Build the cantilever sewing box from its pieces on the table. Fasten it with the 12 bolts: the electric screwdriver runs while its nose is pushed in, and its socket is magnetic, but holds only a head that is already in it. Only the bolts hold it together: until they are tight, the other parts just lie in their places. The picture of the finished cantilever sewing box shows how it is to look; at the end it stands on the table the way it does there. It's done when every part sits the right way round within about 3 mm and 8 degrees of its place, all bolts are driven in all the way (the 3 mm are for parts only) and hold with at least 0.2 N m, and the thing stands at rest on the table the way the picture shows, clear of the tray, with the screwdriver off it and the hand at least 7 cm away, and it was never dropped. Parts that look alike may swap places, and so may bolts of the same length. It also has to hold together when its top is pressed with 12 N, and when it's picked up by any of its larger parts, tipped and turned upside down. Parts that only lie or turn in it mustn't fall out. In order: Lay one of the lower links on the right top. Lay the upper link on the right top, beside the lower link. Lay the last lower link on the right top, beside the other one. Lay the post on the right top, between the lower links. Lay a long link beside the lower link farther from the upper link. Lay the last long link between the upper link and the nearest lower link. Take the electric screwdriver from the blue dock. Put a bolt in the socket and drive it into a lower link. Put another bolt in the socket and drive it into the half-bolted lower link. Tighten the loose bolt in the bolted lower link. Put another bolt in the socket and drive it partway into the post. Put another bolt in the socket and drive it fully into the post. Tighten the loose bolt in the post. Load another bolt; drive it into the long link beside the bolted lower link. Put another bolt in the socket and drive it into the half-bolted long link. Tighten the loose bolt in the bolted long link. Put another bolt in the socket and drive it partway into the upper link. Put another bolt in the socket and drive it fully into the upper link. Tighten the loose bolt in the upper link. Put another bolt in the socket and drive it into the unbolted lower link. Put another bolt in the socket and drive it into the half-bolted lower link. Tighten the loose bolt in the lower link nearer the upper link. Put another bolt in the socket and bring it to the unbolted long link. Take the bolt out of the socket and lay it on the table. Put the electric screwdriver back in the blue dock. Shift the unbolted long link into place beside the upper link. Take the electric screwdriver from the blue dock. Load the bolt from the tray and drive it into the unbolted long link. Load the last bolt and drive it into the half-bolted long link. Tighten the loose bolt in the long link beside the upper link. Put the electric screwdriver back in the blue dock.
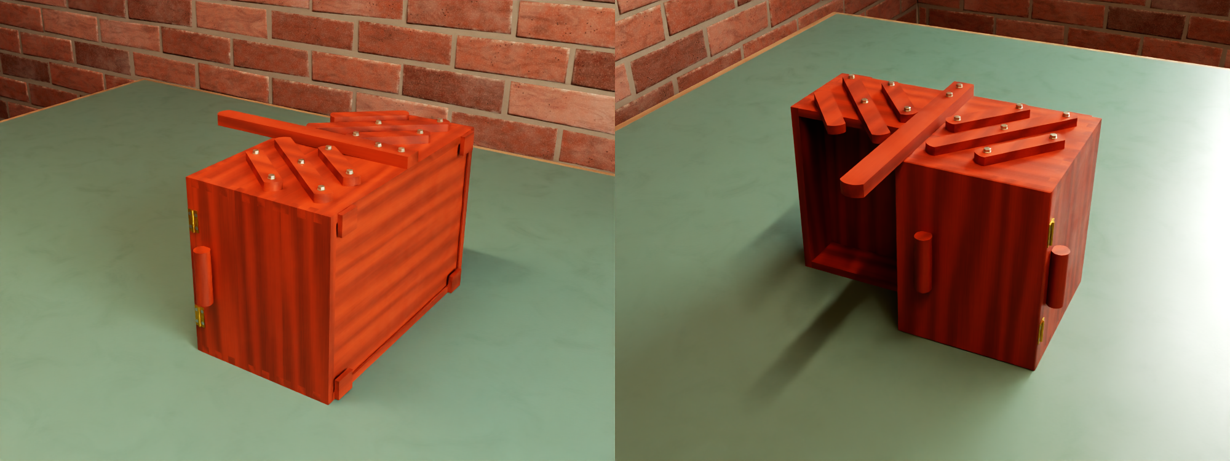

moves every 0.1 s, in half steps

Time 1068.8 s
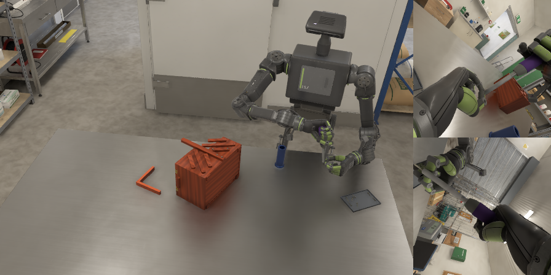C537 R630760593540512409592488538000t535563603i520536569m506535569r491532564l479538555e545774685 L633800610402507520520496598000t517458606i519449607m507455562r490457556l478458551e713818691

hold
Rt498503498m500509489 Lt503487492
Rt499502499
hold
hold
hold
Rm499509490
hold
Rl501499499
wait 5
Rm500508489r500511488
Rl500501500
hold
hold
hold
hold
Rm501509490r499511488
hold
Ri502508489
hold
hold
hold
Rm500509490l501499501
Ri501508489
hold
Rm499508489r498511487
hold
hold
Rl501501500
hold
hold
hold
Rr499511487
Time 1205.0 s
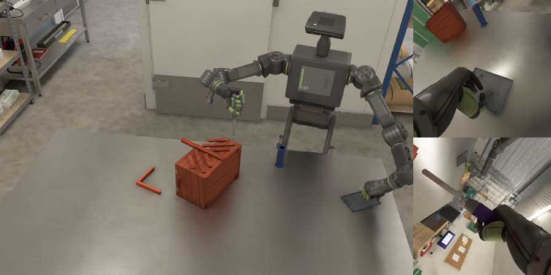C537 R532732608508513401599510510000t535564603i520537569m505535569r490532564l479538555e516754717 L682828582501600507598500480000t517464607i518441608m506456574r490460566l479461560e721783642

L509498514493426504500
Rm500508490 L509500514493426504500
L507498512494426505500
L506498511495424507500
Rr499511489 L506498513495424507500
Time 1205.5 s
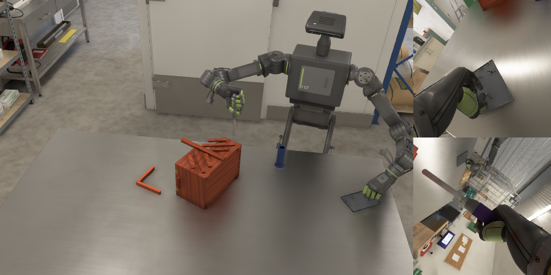C537 R532732608508513401599510510000t535564603i520537569m505535569r490532564l479538554e516754717 L684828585495600500588504548000t517464607i518441608m506456574r490460566l479461560e737793662

L506498513495426507500e520530562
Rt499503498i501507488m501508490 L507498512496426508500
Rt499502498 L507500512499424508500
Rt499502499r500511489 L507498512500424510500
L506498511499426511500e452552537
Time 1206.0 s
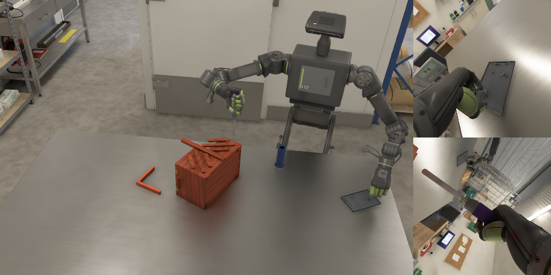C537 R532732608508513401599510510000t535564602i520537569m506535569r491532564l479538555e516754716 L686828587490599492536511593000t517464607i518441608m506456574r490460566l479461560e738802676

Rl500501500 L506500511500426513500
Rt499503499 L507502512502426512500
Rt499503498 L507500512503426513500
L505500512503426516500
Rm500508491r499510488 L505500512503426516500
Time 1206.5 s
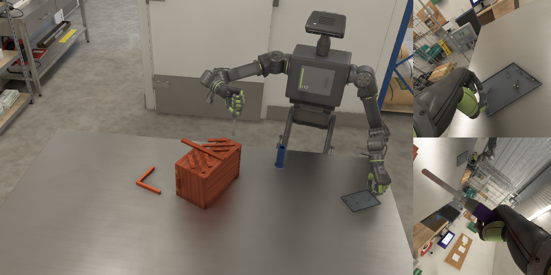C537 R532732608508513401599510510000t535564603i520537569m506535569r491532564l479539555e516754716 L687828590485598484467511594000t517464607i518441608m506456574r490460566l479461560e720814683

Rt499502499 L505500512503428516500
L503500510503432513500
Rl501499500 L503502510503438513500e436508485
L500502510503452510500e471498480
Rm499508490 L501500507502464506500
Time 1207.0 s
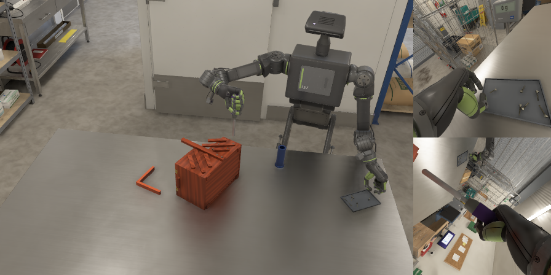C537 R532732608508513401599510510000t535564603i520537569m506535569r491532564l479538555e516754716 L688828592484596476420502559000t517464607i518441608m506456574r490460566l479461560e704818682

L503498503501478504500e489496486
hold
Ri501508489
Rr498510489
hold
Rt499503498
Rm500508491
hold
Rt499504498r499511489
hold
Rt498504498m501508490
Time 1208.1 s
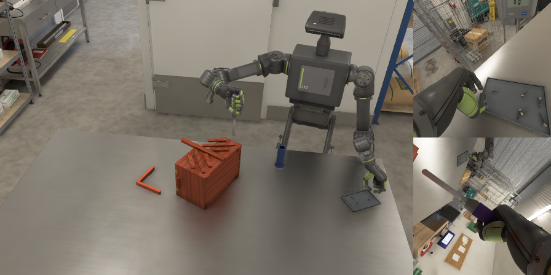C537 R532732608508513401599510510000t535564602i520537569m506536569r491532564l479538555e516754717 L689828592485596475414500551000t517464607i518441608m506456574r490460566l479461560e702818680

hold
Rt498504497r500510488
hold
Rt499502499l500501500
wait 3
Rt499503498
hold
Rt499504498m500508490l501499500
hold
Rt499504498
Rt499504497r499511489
hold
Rt499505497
Rm499508490
Rt498505497
hold
Rt499503498
Rt500501499i502507488l500500499
hold
hold
Rm500508491r498510488
Rt499502499
hold
hold
Rl500500501
Rm501508491
Rr499511489
hold
hold
Ri501508489
Rr499511489
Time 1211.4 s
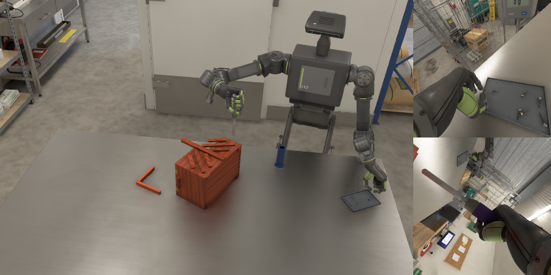C537 R532732608508513401599510510000t535564602i520537569m506536569r491532564l479538555e516754717 L689828592485596475414500551000t517464607i518441608m506456574r490460566l479461560e702818680

hold
Rm500508490
hold
L503500500
L502500499
Rr500510488 L500502497500502500500
L499502496499504498500
Rl500500499 L498504494499504498500
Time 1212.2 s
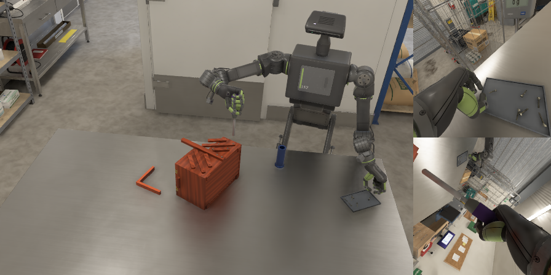C537 R532732608508513401599510510000t535564602i520537569m506536569r491532564l479538555e516754717 L688828592485596475415500552000t517464607i518441608m506456574r490460566l479461560e702818680

L498504494499504498500
Rm499508490 L498504494499504498500
L496504493499504498500
Ri501507489 L496504493499504498500
L498504491499504498500
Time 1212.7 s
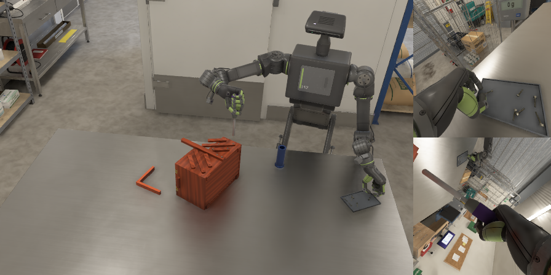C537 R532732608508513401599510510000t535564602i520537569m505535569r491532564l478538554e516754717 L687830589486596474417503556000t517464607i518441608m506456574r490460566l479461560e702817679

Rr499510488l501500500 L499504493499504498500
L498504494499506498500
Rm500508490l501500501 L498506494
L498506494500504500500
Rt498503499 L499506496
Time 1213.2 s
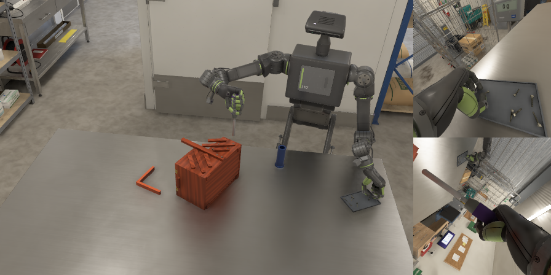C537 R532732608508513401599510510000t535564602i520537569m505535569r491532564l479538554e516754717 L686832587486596475420504559000t517464607i518441608m506456574r490460566l479461560e703817679

L502508499
L503510500
Rt499502499r499511489 L503506500
L501504502
Rm501508490 L501504502
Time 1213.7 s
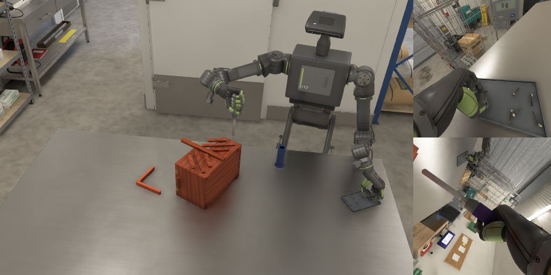C537 R532732608508513401599510510000t535564603i520537569m505535569r491532564l479538555e516754717 L686834587486596475420504560000t517464607i518441608m506456574r490460566l479461560e703817679

L501498502t500501500
hold
Rl500501500
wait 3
Rl501500500
Rm500508490
hold
Rl500499500
Rr498510488
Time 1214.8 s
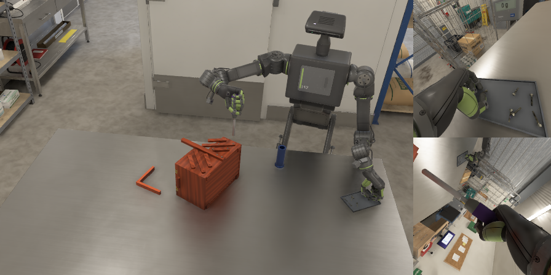C537 R532732608508513401599510510000t535564603i520537569m506535569r491532564l479538554e516754717 L686834587486596475420504559001t517465606i518441608m506456574r490460566l479461560e703817679

L503502500497502500500
L504502502i500501500
Rm499508491 Lt501497498i501504498m500500499r500500499l500500499
L503504500t500493497i501507497m500500497r500500497l501500497
Lt501491496i502508496
